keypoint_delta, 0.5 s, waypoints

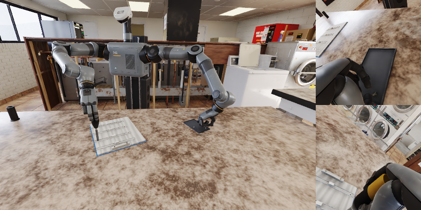R -303 332 639, 3 100 -3, 33 -4 -94, 27, tips 17 27 123, 26 70 125, 6 70 124, -14 42 56. L 310 463 784, 16 99 4, 97 -15 -19, 1, tips 17 -34 107, 25 -59 109, 6 -44 75, -13 -40 67. Base. Camera 1245, 1 38 92, 100 -2 0

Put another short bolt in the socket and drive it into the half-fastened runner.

R498499500506500486496501515t504533486i500483495m499484493r500500500 L500500500495500502504499500t500500500i500500500m500500500r500500500
